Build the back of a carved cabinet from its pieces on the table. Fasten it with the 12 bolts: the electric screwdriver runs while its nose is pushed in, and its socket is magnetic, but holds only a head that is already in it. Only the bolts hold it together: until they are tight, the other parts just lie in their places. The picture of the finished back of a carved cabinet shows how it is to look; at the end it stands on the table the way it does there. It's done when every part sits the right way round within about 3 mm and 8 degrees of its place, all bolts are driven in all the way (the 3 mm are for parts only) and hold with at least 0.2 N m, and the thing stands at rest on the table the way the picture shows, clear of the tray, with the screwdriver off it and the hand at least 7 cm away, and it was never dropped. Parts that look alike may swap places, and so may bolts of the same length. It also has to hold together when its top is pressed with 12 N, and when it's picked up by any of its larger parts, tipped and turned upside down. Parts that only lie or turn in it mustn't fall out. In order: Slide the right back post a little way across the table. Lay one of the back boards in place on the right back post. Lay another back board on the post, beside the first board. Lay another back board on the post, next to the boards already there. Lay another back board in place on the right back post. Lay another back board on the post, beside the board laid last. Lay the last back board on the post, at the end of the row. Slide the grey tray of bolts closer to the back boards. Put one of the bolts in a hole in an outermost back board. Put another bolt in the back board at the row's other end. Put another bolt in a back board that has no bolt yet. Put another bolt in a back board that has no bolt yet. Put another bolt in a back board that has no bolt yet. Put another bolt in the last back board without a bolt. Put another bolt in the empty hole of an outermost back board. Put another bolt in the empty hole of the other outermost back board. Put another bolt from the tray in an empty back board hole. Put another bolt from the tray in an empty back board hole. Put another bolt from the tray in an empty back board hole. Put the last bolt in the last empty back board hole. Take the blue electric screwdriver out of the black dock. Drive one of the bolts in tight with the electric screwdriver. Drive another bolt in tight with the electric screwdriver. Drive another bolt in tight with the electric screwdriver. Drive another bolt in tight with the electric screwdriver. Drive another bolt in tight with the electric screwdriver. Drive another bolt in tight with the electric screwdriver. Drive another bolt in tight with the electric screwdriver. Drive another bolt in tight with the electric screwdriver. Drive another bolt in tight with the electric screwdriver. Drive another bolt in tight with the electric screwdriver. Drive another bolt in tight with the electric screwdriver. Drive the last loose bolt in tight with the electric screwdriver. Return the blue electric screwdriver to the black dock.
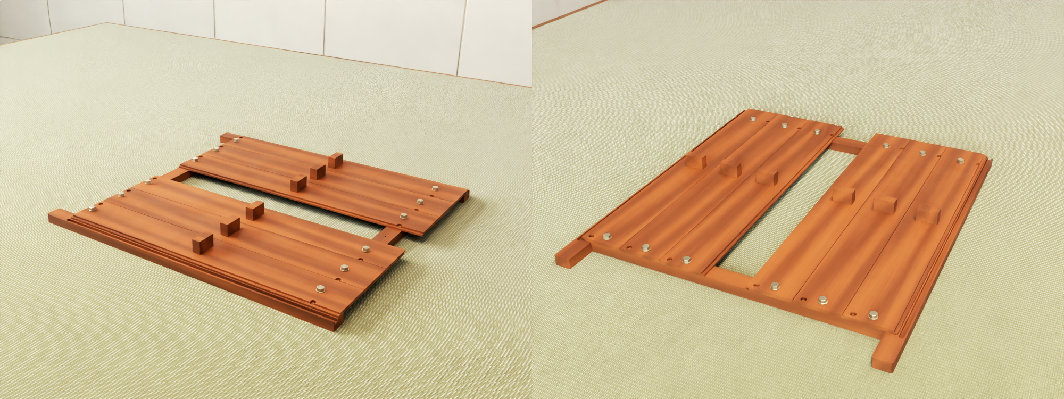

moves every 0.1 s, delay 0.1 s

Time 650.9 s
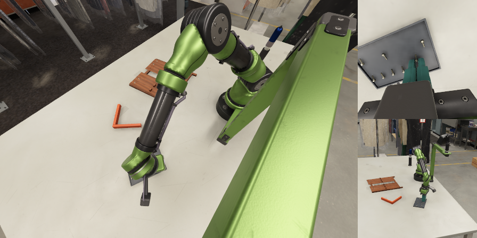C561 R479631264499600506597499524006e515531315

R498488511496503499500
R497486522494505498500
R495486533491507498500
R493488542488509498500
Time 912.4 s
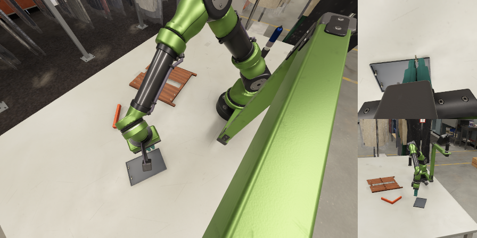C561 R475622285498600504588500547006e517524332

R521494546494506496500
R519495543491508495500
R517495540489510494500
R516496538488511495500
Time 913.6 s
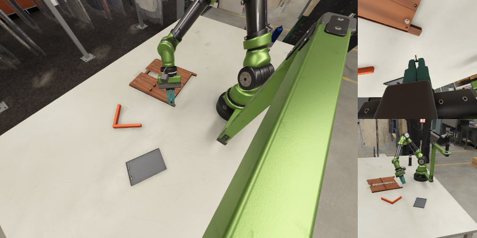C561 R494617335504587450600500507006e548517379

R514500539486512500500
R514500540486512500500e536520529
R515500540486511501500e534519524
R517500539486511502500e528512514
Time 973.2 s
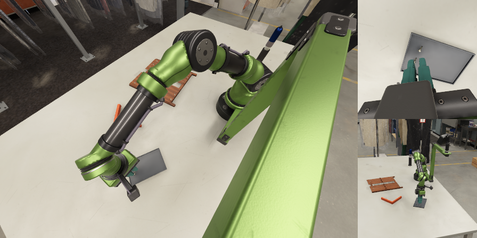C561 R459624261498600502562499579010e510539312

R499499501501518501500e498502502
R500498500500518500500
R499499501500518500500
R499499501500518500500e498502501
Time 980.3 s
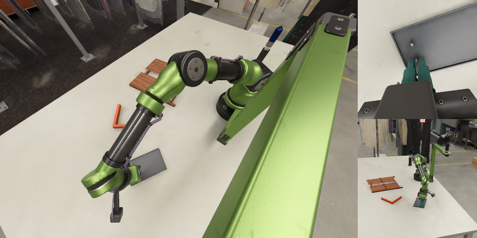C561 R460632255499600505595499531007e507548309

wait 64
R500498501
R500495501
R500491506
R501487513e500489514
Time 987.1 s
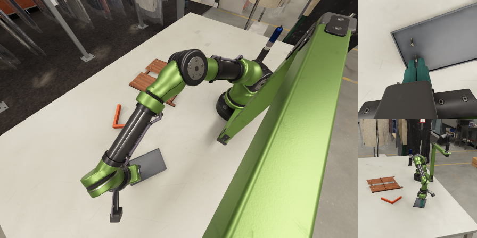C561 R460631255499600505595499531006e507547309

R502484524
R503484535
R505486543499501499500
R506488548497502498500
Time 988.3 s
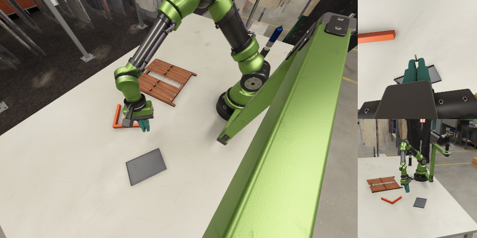C561 R469618303504596473599499513006e520525359

R517499538483509498500
R519500539483509499500
R520499540484509500500
R522499539484509500500
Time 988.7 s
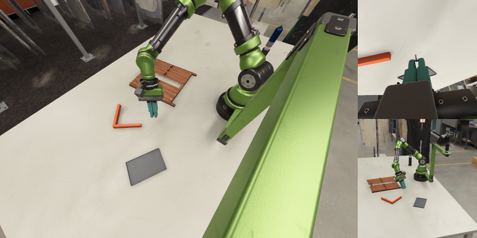C561 R476617319500587450600499500006e533527381

R524500539483509501500e547523545
R525500539483509501500
R526500538484509502500e555529535
R527500536484509502500
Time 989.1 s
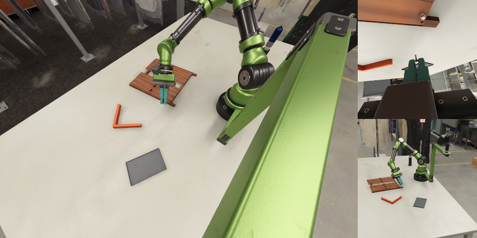C561 R485617335491571431599499486006e553536400

R528501535484509503500e554525518
R530502534484509503500e546511506
R530503532485508504500e527491494
R528503529486507504500e510480489
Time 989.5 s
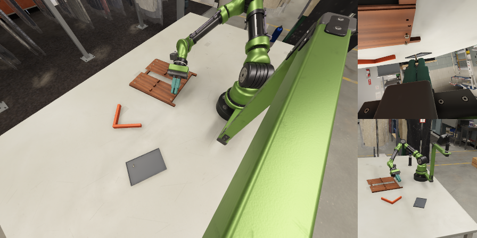C561 R497617350477552418596499473006e576545408

R522505524489507504500e502487493
R516508518492505504500e501499499
R510509511495503502500e498504503
R504508505
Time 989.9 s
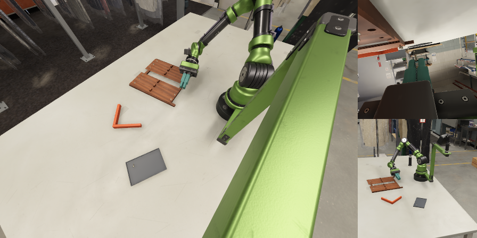C561 R507619361465536413593500463006e579541405

R501506501e494502501
hold
hold
R500500500500500500500
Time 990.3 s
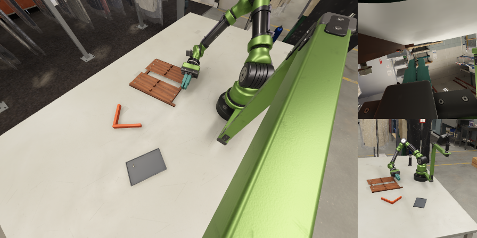C561 R508621362464534413592499462006e578542406

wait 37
R498500500e496499500
R497501501e492498499
R495501501
R494501501e489498499
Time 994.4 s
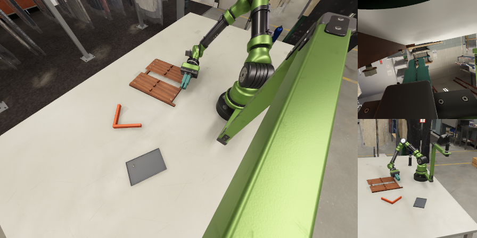C561 R507621363464534413592499462006e576541406

R494501501
R494502501e489498499
R493502501
R493501502e489499499
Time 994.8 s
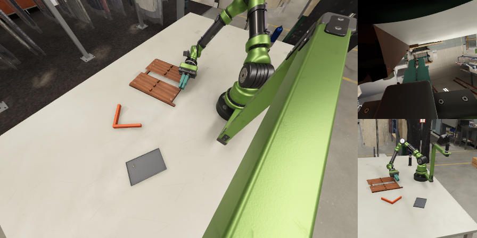C561 R504622363464534413592499462006e572541406

R494501501
R494502501
R494502501
R494502502
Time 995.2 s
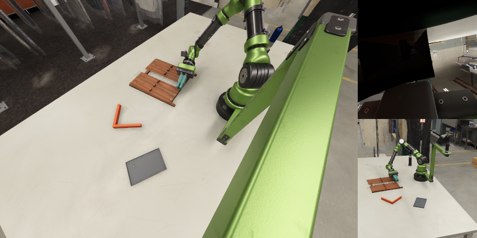C561 R502623363464534413592499462006e569541406

R496502501
R498502501
R499502500
R500503500
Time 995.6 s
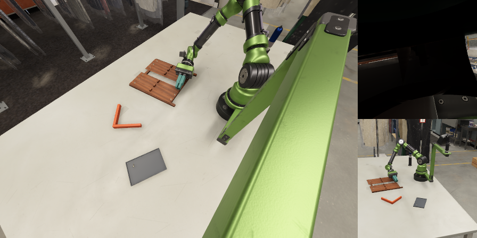C561 R500623364464534413592499462006e567542406

R500503500
hold
R500502500
R500502500
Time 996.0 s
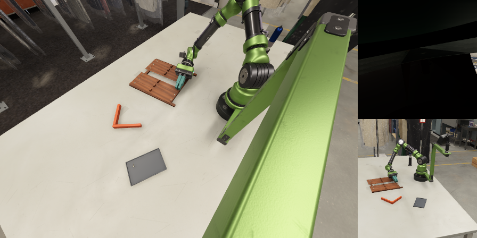C561 R500624364464534413592499462006e567543407

R500502500
hold
R500501500
hold
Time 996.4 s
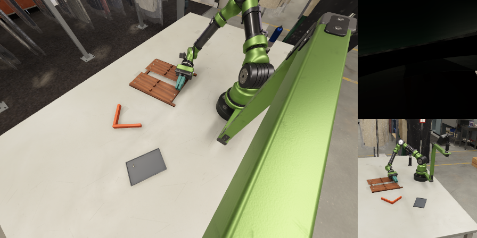C561 R500625364464534413592499462006e567543407

hold
hold
hold
hold
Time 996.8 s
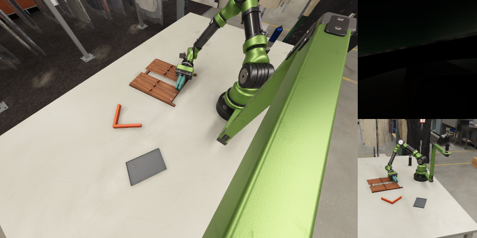C561 R500625364464534413592499462006e567544407

hold
hold
hold
hold
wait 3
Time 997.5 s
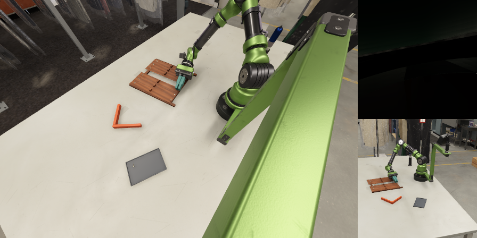C561 R500625364464534413592499462006e567544407

hold
hold
hold
hold
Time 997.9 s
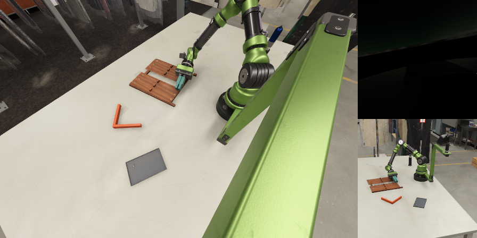C561 R500625364464534413592499462006e567544407

hold
hold
hold
hold
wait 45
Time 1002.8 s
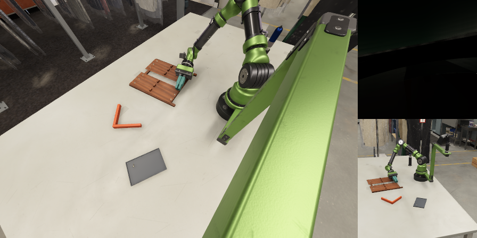C561 R500625364464534413592499462006e567544407

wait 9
R500500500500500500514
R500500500500500500504
hold
R500497500
R500493499
R498489496502499500500
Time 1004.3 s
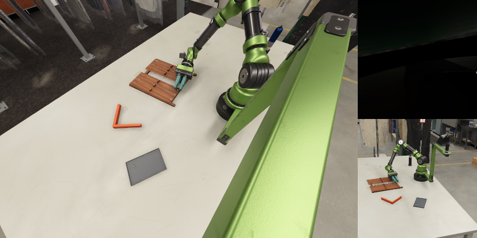C561 R500625364464534413592499462018e567543407

R496487492504498499500
R494488485508496497500
R491490478511494496500
R489494473513493495500
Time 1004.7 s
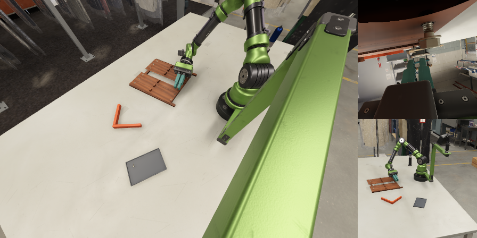C561 R499620360468540414594500465010e565536402

R488497471514492495500
R487497470515492496500
R487497470516492496500
R487497471516492497500
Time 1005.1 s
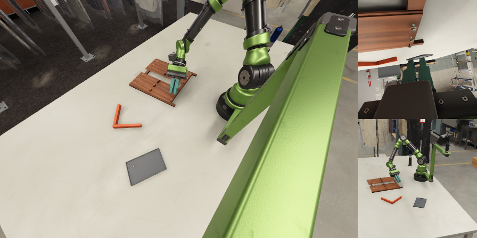C561 R494618348481559422597499476010e554524390

R487498471516492497500
R487498471516492498500
R487498472516492499500
R487499473516492499500
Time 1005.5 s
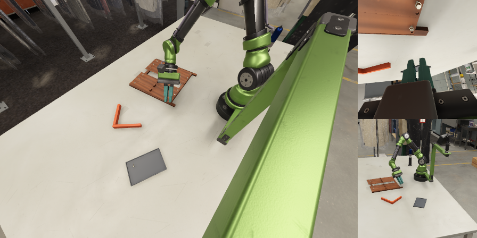C561 R488617335493577436599499488010e545516375

R486499472517493499500
R486500472517493499500
R486500472516492500500
R486500472516492501500
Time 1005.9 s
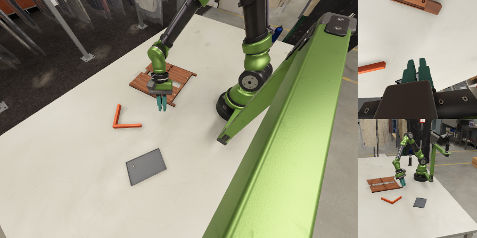C561 R483617323501590457600499499010e538512359

R485500472516492501500
R484501471516492502500
R483502470516492502500
R482503467515493502500
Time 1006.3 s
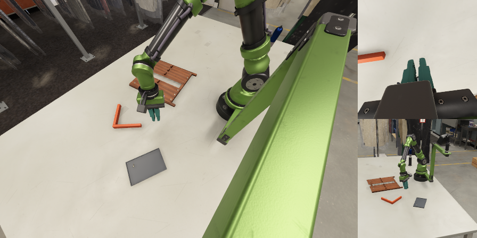C561 R476617311503598480599499511010e531513345

R481504463514493503500
R480505459511494503500e478519468
R479505456508496502500
R478506455505498501500
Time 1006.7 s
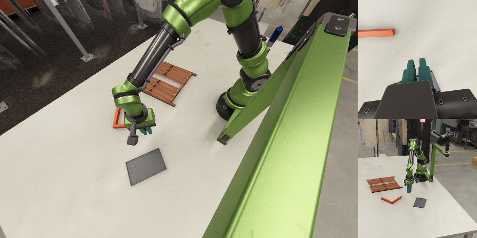C561 R468619296501600501598499521010e523519331

R478507455
R480507458
R483507463e485527478
R488505473
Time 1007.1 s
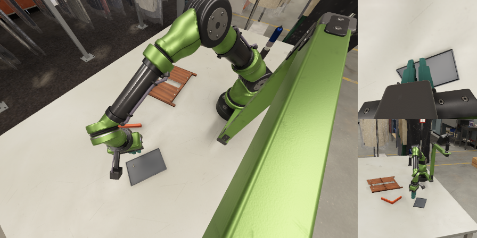C561 R459622277500600506597499523010e514531317

R492503483e492515493
R495501492
hold
R500500499
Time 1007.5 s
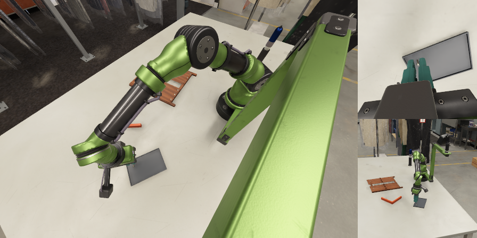C561 R456623269500600505597499523010e511538313

hold
hold
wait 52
R500502497
R501505494e496506499
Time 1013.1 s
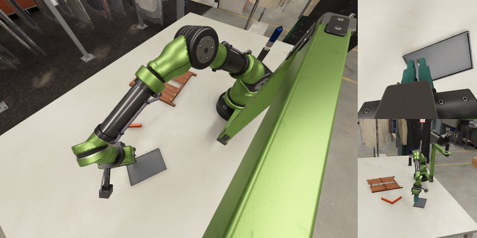C561 R456623268500600505597499523010e511538313

R502510489
R503514486500501500500e494513495
R503515487
R502513492
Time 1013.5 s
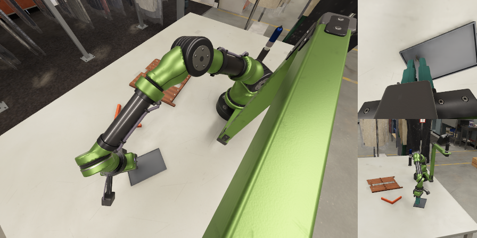C561 R457628264500600505598499522010e509542311

R501509496e496507501
R500506500
hold
hold
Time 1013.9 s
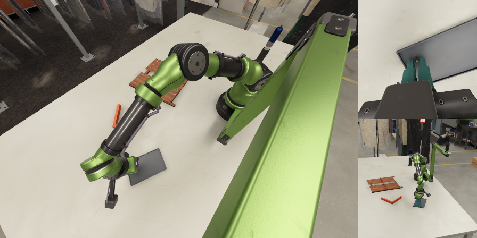C561 R457632262500600505598499522010e507545311

R500500499500500500490
hold
R500500500
hold
hold
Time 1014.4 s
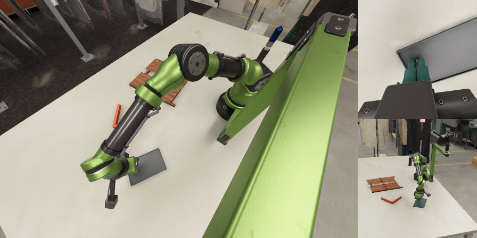C561 R457632262500600505598499522006e507545311

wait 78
R500497500
R500494501
R502490505499498500500
R504487510497495499500
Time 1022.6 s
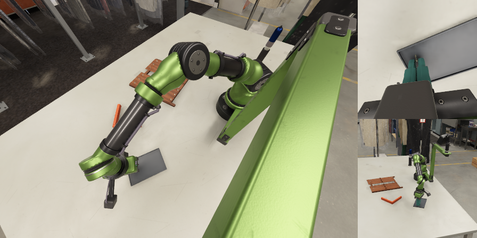C561 R457630263500600505598499522006e508544311

R507487517495492498500
R509490523493489498500e501481536
R512492527492486497500
R513493530491485496500
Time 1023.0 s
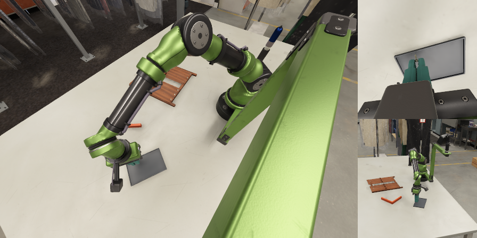C561 R460625271502600497594500535006e509537321

R513494531491485495500
R513494531492484495500
R514494531492484494500
R514494531492485493500
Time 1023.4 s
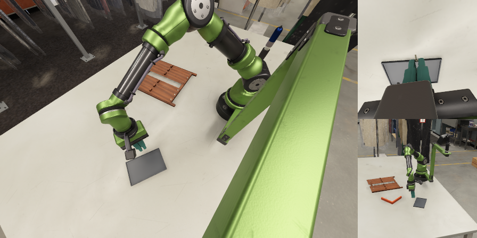C561 R466622284510598485583500556006e510531338

R514494531493485493500
R515495532493484493500e504503530
R515495532493484493500
R515496533494484492500
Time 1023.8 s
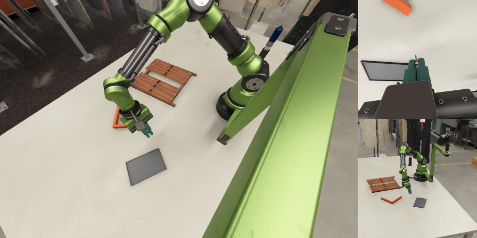C561 R472620297524594478568500573006e512531352

R515496533495484492500
R515497533495484492500
R515497534495484491500e501508517
R515496534496485490500
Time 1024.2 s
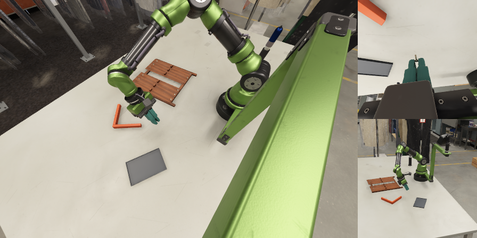C561 R479618311540589477549500587006e514532361

R515497534496485491500
R515498534497484491500
R514498534498484490500
R514498534498484490500
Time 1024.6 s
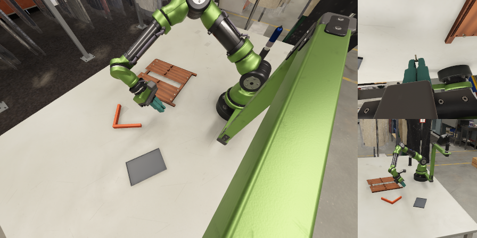C561 R485616326556581483528500596006e515535366

R514499535498484490500
R514499535499484490500e498505503
R514499535500484490500
R514499536500484490500
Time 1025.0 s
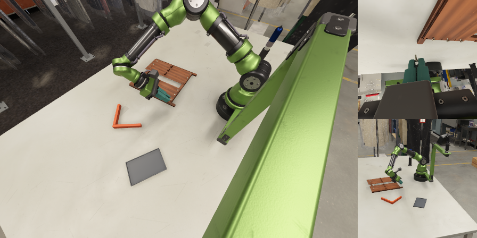C561 R491616341570572495506500600006e514537368

R514500537501484490500
R514500537501484490500
R514501537502484490500
R513501537503484491500
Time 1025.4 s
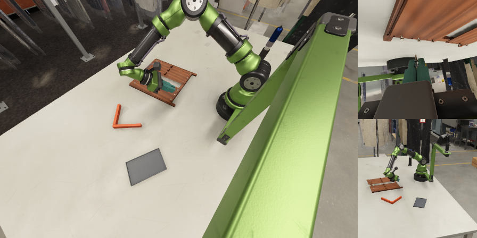C561 R497616357578561513483501599006e513537367

R512501537503484491500e499500498
R512501537503484490500
R511502537504484491500
R511502536504484491500
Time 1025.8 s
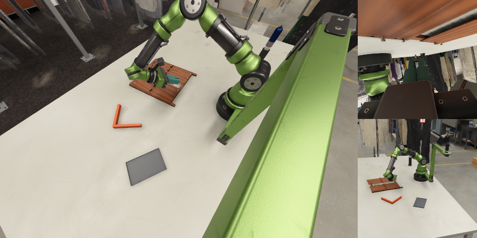C561 R502616373581549534461500592006e513537365

R510503535505485492500
R509505532505486493500
R507508524504489495500e498506504
R504510516502493496500
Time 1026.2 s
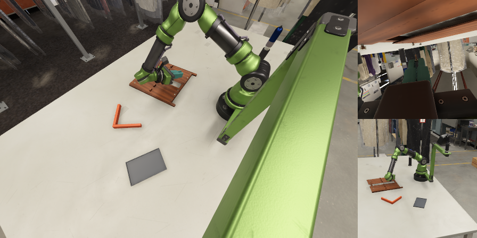C561 R506618387576537554442500582006e512537364

R502509509501496498500
R501507503
R500504500
hold
